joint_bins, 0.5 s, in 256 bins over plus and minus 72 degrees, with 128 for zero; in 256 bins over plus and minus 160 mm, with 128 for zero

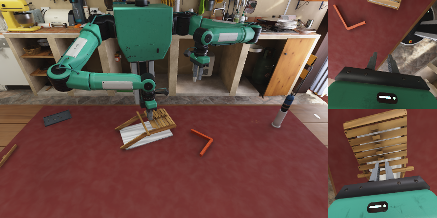R joints 70 27 -92 110 -111 85 -15, 476 -53 109, 0 0 -100, 99 15 0, 17. L joints 83 60 -81 136 -90 94 -4, 401 233 279, 0 -1 -100, -98 -18 0, 32. Torso joints 683. Base. Camera 1194 -165 700, -77 21 -60, 25 97 1

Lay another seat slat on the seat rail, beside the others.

127 128 127 128 127 127 128 17 128 128 128 128 128 128 128 73 128 128 128 128
